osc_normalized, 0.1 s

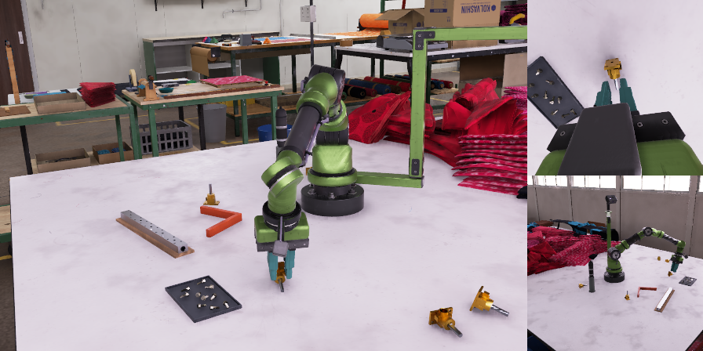R 494 31 42, -27 -15 -95, -48 87 0, 19. Camera 1451 399 540, -89 -36 -29, -37 93 -4

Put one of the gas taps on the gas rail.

[-0.001, 0.001, -0.008, 0.000, -0.004, -0.001, 0.60]
